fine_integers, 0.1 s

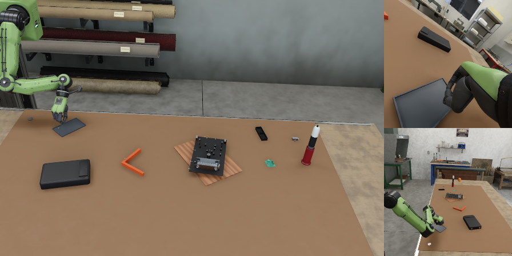R 355 -490 802, 0 -11 -99, -18 -98 10, 0, tips 18 39 106, 19 51 108, 7 45 63, -10 44 56. Base. Camera 979 -2028 1953, 3 80 -60, 100 -1 4
35514,-49039,80238,30233,-2768,112,0,1780,3889,10615,1914,5112,10809,664,4470,6306,-990,4357,5608,0,0,0

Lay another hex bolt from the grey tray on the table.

36353,-53237,81027,29436,-5079,541,0,1840,4437,10316,2008,4565,10460,658,4472,6296,-988,4360,5600,-8,0,3
